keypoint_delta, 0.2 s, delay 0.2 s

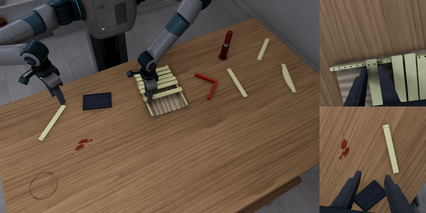R -418 914 671, 0 100 0, -73 0 68, 52. L -36 1086 807, 0 100 0, -35 0 94, 23. Base. Camera 1133, 2 82 57, 100 -2 0

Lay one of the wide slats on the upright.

R500500500 L500501500501501496498501504 B500500500
